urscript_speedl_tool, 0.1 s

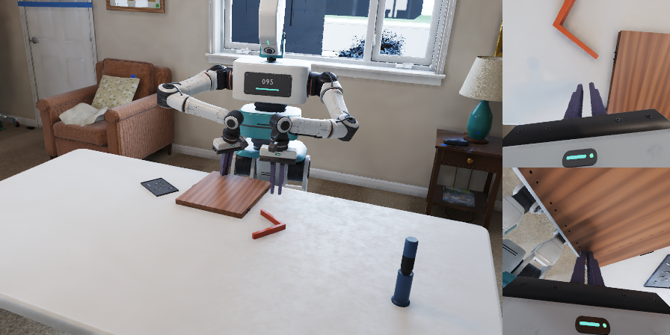R -92 732 1763, -16 96 25, -85 0 -53, 6. L 113 697 1513, -1 100 0, -98 -1 19, 16. Base. Camera 767, 1 37 93, 100 -3 0

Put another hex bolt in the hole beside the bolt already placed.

speedl(in_tool([0.000, 0.000, 0.000, 0.00, 0.00, 0.00]), a=5) # right
rq_move(213) # right
speedl(in_tool([0.000, 0.000, 0.000, 0.00, 0.00, 0.00]), a=5) # left
rq_move(223) # left
set_base([0.000, 0.000, 0.00])
